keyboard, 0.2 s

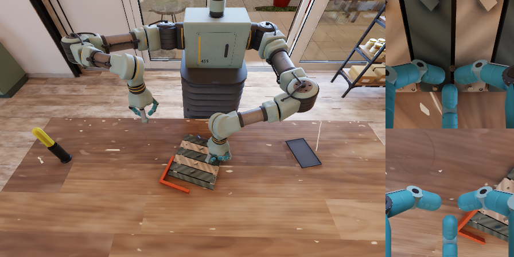R -202 574 527, 0 100 0, 94 0 -33, 22, tips 0 -19 133, 16 9 132, -16 9 132. L 100 737 420, 1 100 0, -19 0 98, 13, tips 0 14 133, 13 -7 133, -13 -7 133. Base. Camera 748, -1 78 63, 100 1 0

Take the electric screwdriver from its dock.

L> r5 w1 z2
